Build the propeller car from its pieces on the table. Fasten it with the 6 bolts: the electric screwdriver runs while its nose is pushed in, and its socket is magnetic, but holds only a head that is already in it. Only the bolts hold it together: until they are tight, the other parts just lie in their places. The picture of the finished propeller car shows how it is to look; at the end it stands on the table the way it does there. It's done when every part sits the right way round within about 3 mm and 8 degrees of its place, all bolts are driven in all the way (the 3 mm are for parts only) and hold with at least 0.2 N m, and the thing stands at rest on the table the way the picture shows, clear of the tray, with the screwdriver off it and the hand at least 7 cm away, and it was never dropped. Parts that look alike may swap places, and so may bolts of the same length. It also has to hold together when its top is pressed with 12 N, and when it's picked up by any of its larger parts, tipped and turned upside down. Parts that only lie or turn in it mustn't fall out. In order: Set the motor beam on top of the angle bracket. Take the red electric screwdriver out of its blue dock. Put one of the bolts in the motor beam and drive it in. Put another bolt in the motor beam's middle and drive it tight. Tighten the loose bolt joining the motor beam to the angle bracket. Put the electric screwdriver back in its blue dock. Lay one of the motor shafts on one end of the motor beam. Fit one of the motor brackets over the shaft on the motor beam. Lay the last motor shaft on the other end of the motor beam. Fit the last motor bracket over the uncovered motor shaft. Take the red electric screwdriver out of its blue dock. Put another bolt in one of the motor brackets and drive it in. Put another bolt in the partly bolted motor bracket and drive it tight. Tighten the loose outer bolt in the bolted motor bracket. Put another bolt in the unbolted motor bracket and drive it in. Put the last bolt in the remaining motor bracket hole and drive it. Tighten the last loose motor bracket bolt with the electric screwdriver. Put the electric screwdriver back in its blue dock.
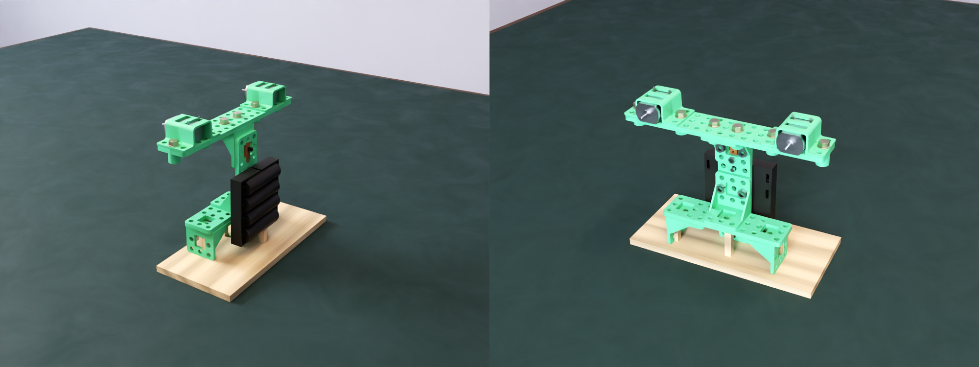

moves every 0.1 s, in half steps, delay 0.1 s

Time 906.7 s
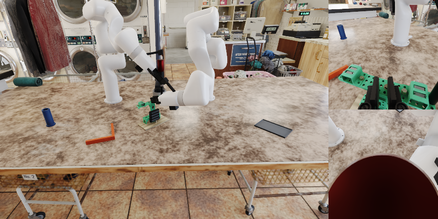C527 R495572488566575497496500400030e403494575 L486598474416523549550501586012e545507516

R500492500 L501510503
R501486498
R501480498
R499474497
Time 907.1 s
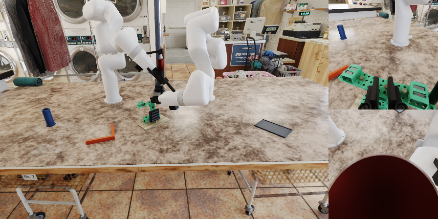C527 R494571488567574498496500400030e403494575 L486598474416523549550501586012e545507516

R496476498
R489476491
R480480482
R471490476
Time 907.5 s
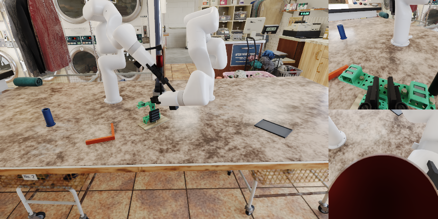C527 R492566486567574497496500400030e402495577 L486598474416523549550501586012e545507516

R471500476
R476510480
R487516490
R494516495
